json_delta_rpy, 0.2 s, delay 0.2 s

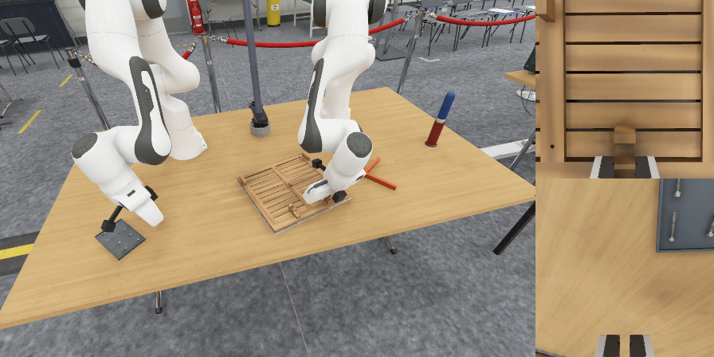R 537 -452 863, -2 20 -98, -82 -57 -10, 7. L 544 114 803, -33 -9 -94, -26 97 -1, 14. Camera 1155 -205 1467, -74 14 -65, 23 97 -5

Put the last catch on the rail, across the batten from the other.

{"right": {"position": {"x": 0.3, "y": -38.5, "z": -9.6}, "rotation": {"roll": -4.0, "pitch": -0.2, "yaw": 1.2}, "grip": 0.11}, "left": {"grip": 0.00}}
